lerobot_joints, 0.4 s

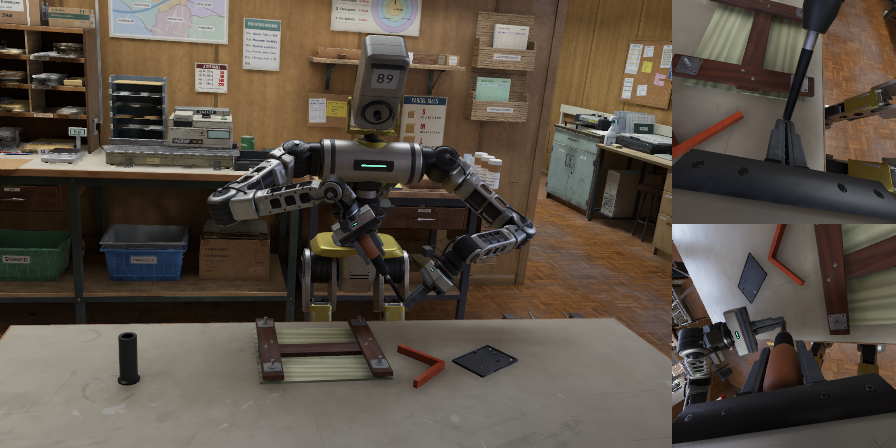R joints 63 43 -63 123 86 -73 74, 360 -33 992, 2 57 -82, 0 -82 -57, 34. L joints 36 48 -56 112 -96 61 -46, 364 72 861, -3 -67 -74, -100 4 0, 2. Torso joints 426. Base. Camera 1874 -374 1515, -95 15 -28, 14 99 6
{"right_j1.pos": 63.3, "right_j2.pos": 43.0, "right_j3.pos": -63.1, "right_j4.pos": 123.2, "right_j5.pos": 86.1, "right_j6.pos": -73.1, "right_j7.pos": 73.9, "right_grip.pos": 31, "left_j1.pos": 35.8, "left_j2.pos": 47.6, "left_j3.pos": -56.0, "left_j4.pos": 112.4, "left_j5.pos": -96.1, "left_j6.pos": 61.5, "left_j7.pos": -45.9, "left_grip.pos": 1, "t1.pos": 425.8, "forward.pos": 0.0, "left.pos": 0.0, "turn_left.pos": 0.0}

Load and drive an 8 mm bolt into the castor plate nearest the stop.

{"right_j1.pos": 62.4, "right_j2.pos": 41.9, "right_j3.pos": -64.1, "right_j4.pos": 122.5, "right_j5.pos": 84.5, "right_j6.pos": -72.3, "right_j7.pos": 74.0, "right_grip.pos": 22, "left_j1.pos": 35.8, "left_j2.pos": 47.6, "left_j3.pos": -55.9, "left_j4.pos": 112.7, "left_j5.pos": -96.0, "left_j6.pos": 61.3, "left_j7.pos": -45.7, "left_grip.pos": 0, "t1.pos": 425.9, "forward.pos": 0.0, "left.pos": 0.0, "turn_left.pos": 0.0}
